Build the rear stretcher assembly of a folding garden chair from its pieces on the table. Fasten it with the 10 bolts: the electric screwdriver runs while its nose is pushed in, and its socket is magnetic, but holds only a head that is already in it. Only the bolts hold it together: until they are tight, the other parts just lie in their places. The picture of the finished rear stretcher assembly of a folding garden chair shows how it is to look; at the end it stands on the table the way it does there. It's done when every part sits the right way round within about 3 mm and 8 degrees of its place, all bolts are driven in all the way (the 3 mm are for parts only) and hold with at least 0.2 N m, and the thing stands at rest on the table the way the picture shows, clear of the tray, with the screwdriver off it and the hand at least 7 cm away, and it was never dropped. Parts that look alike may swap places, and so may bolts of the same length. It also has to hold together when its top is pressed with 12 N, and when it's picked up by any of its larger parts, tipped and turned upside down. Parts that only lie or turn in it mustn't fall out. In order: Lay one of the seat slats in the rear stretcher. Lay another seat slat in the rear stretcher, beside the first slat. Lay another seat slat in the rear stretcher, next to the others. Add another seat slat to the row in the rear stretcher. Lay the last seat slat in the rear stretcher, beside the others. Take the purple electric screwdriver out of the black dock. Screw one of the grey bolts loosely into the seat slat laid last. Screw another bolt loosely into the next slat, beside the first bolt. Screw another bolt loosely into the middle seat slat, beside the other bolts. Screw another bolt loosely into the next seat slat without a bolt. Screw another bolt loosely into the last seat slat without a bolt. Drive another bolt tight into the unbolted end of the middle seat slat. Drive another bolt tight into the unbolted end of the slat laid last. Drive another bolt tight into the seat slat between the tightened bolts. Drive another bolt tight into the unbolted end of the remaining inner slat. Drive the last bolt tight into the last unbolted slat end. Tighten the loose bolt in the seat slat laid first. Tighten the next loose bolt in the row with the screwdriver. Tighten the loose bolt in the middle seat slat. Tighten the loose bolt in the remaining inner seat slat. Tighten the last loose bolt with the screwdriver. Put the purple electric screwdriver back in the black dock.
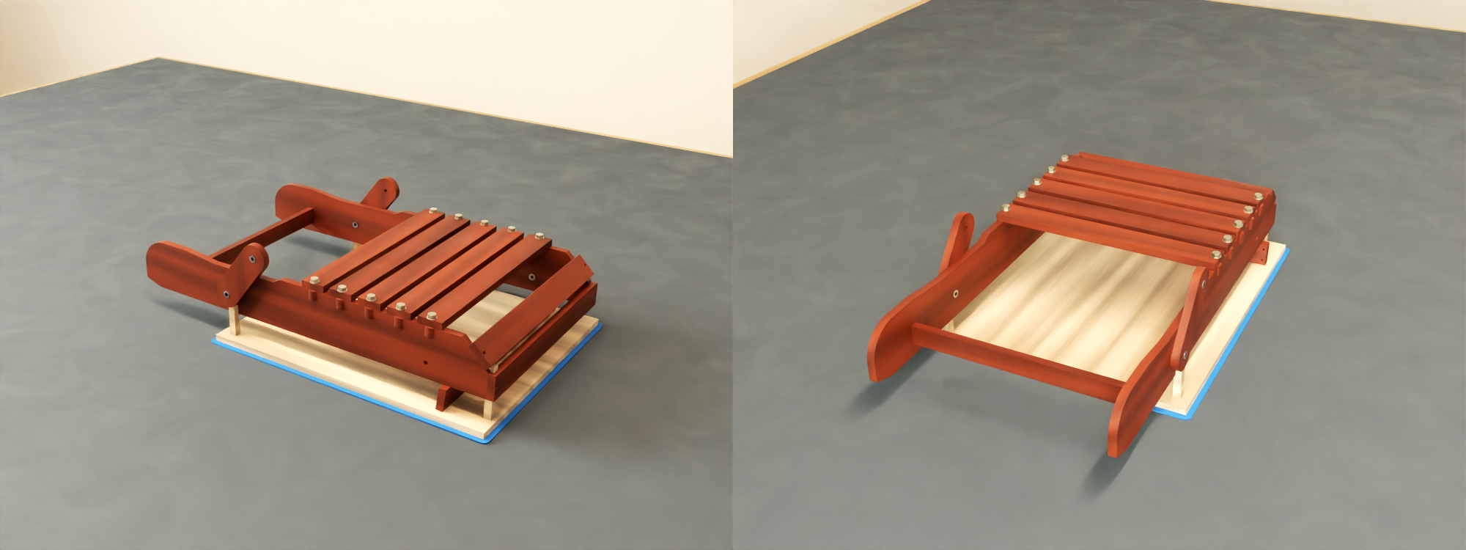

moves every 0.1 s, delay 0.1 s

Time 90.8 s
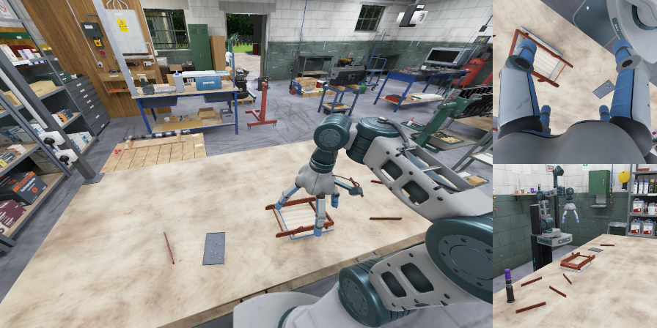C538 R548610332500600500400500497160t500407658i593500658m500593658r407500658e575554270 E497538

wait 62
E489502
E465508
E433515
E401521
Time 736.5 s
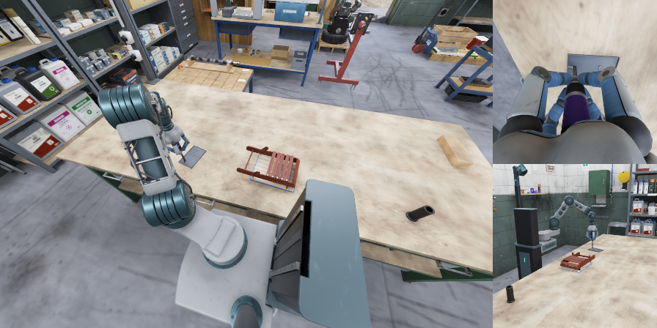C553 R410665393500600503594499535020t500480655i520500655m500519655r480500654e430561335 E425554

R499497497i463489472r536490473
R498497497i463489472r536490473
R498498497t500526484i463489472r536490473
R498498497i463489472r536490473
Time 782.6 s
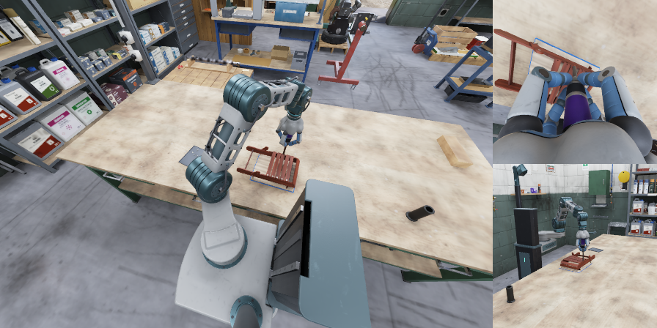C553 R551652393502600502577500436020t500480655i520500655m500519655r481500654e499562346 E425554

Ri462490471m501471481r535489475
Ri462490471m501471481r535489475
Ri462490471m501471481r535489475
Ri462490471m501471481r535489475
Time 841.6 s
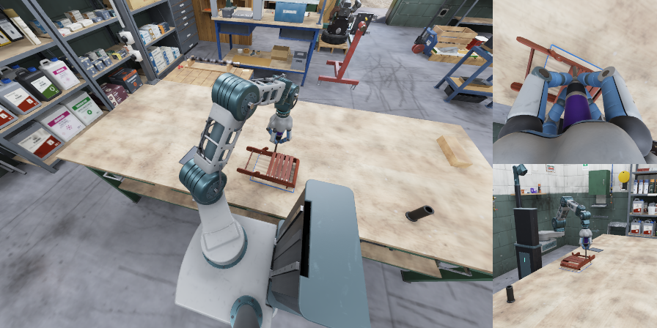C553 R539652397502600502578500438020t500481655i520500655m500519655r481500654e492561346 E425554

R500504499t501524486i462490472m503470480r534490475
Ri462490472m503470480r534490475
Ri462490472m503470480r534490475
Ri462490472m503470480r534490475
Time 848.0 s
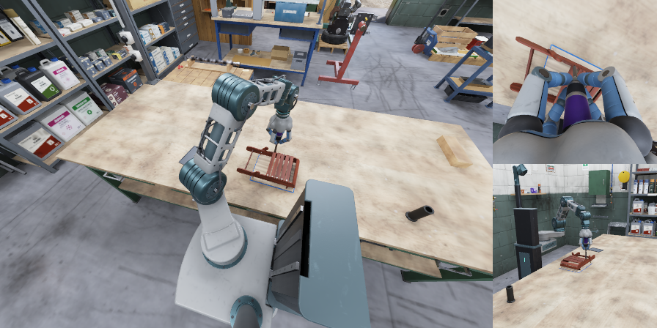C553 R539652397502600502578500438020t500480655i520500655m500520655r481500654e492561346 E425554

Rt501524486i462490472m503470480r534490475
Rt501524486i462490472m503470480r534490475
Rt501524486i462490472m503470480r534490475
Rt501525485i462490472m503470480r534490475
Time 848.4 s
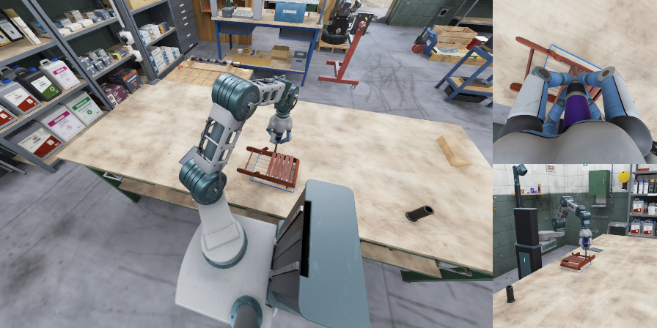C553 R539652397502600502578500438020t500480655i520500655m500520655r481500654e492561346 E425554

Rt501525485i462490472m503470480r534490475
Rt501524486i462490472m503470480r534490475
Rt501524486i462490472m503470480r534490475
Rt501524486i462490472m503470480r534490475
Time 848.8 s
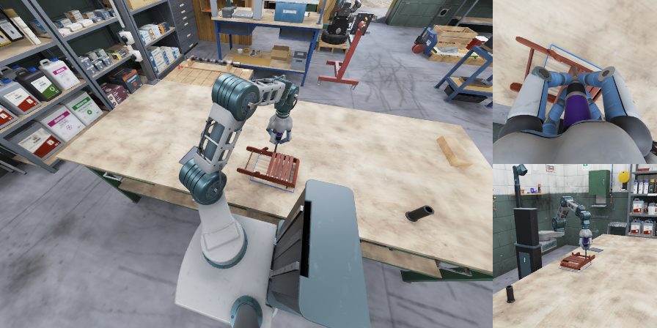C553 R539652397502600502578500438020t500480655i520500655m500520655r481500654e492561346 E425554

Rt501525485i462490472m503470480r534490475
Rt501525485i462490472m503470480r534490475
Rt501524486i462490472m503470480r534490475
Rt501524486i462490472m503470480r534490475
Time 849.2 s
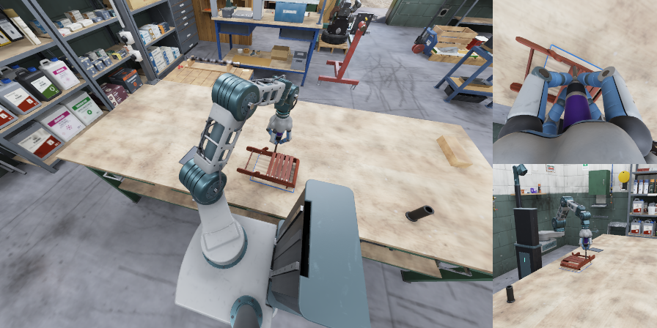C553 R539652397502600502578500438020t500480655i520500655m500520655r481500654e492561346 E425554

Rt501524486i462490472m503470480r534490475
Rt501525485i462490471m503470479r534490475
Rt501525485i462490471m503470479r534490475
Rt501524486i462490472m503470480r534490475
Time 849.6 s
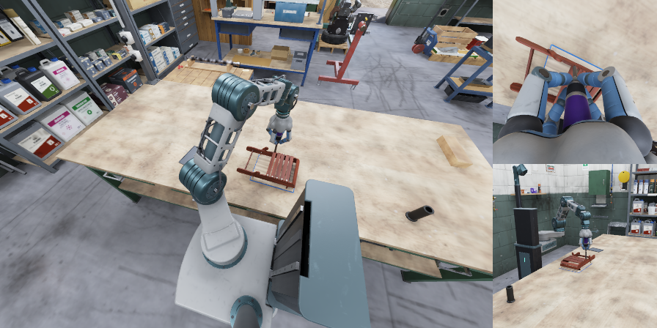C553 R539652397502600502578500438020t500480655i520500655m500520655r481500654e492561346 E425554

Rt501524486i462490472m503470480r534490475
Rt501524486i462490472m503470480r534490475
Rt501525485i462490472m503470480r534490475
Rt501525485i462490472m503470480r534490475
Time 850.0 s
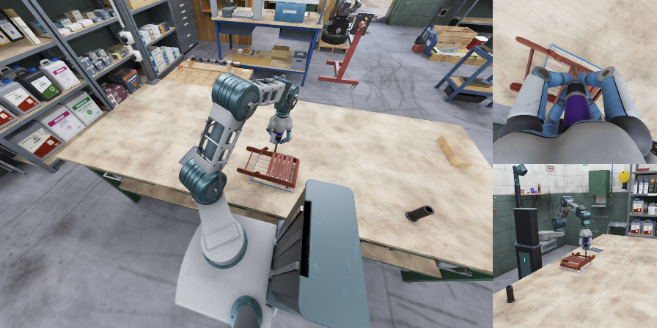C553 R539652397502600502578500438020t500480655i520500655m500520655r481500654e492561346 E425554

Rt501524486i462490472m503470480r534490475
Rt501524486i462490472m503470480r534490475
Rt501524486i462490472m503470480r534490475
Rt501525485i462490472m503470480r534490475
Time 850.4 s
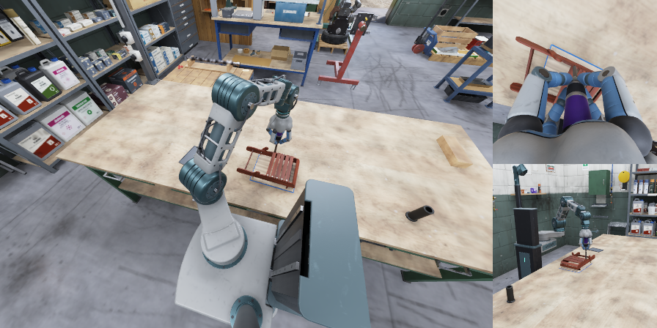C553 R539652397502600502578500438020t500480655i520500655m500520655r481500654e492561346 E425554

Rt501525485i462490472m503470480r534490475
Rt501524485i462490471m503470480r534490475
Rt501524486i462490472m503470480r534490475
Rt501524486i462490472m503470480r534490475
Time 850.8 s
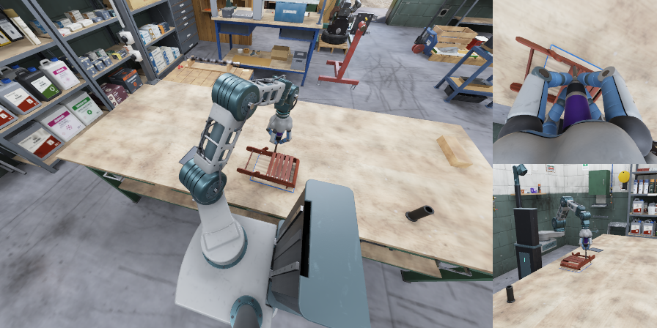C553 R539652397502600502578500438020t500481655i520500655m500520655r481500654e492561346 E425554

Rt501524486i462490472m503470480r534490475
Rt501524486i462490471m503470480r534490475
Rt501524486i462490471m503470480r534490475
Rt501524486i462490471m503470480r534490475
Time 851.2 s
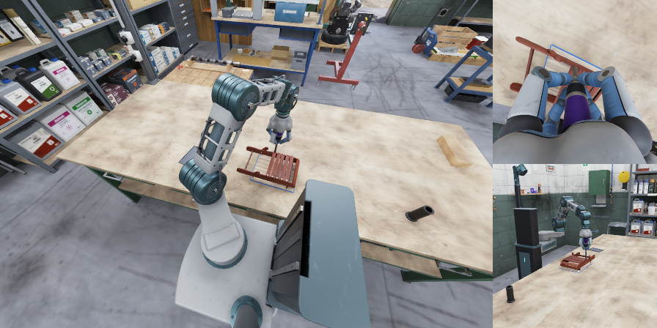C553 R539652397502600502578500438020t500481655i520500655m500520655r481500654e492561346 E425554

Rt501524486i462490472m503470480r534490475
Rt501524486i462490472m503470480r534490475
Rt501524486i462490471m503470480r534490475
Rt501524486i462490471m503470480r534490475
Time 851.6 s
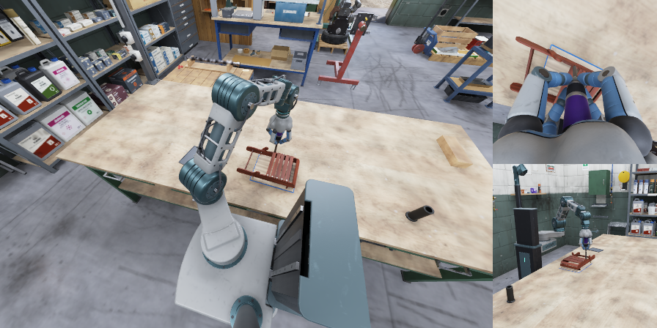C553 R539652397502600502578500438020t500481655i520500655m500520655r481500654e492561346 E425554

Rt501524486i462490471m503470480r534490475
Rt501524486i462490472m503470480r534490475
Rt501524486i462490472m503470480r534490475
Rt501524486i462490471m503470480r534490475
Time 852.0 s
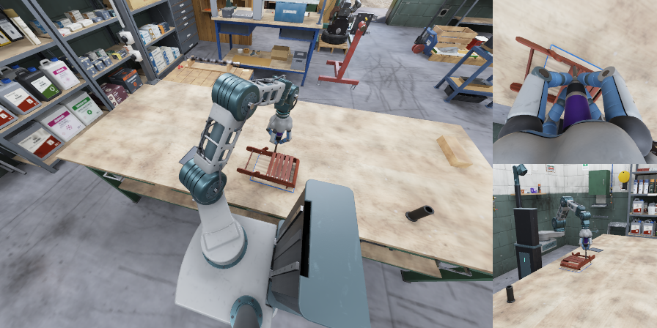C553 R539652397502600502578500438020t500481655i520500655m500520655r481500654e492561346 E425554

Rt501524486i461490471m503470480r534490475
R500501500t501524486i462490471m503470480r534490475
R500499500t501524486i462490472m503470480r534490475
R500497500t501524486i462490472m503470480r534490475
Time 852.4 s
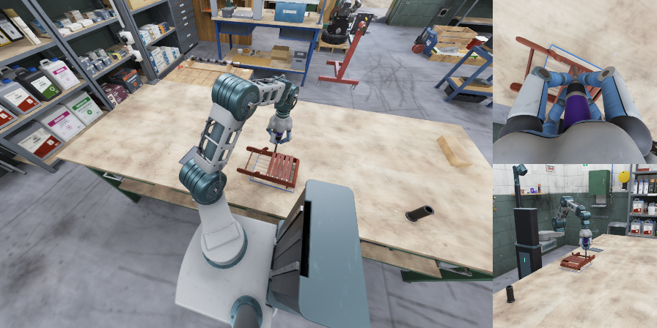C553 R539652397502600502578500438020t500481655i520500655m500520655r481500654e492561346 E425554

R500496500t501524486i461490471m503470480r534490475
R500495500t501525485i461490471m503470480r534490475
R500493500t501525485i461490471m503470480r534490475
R500490500t501524485i461490471m503470480r534490475
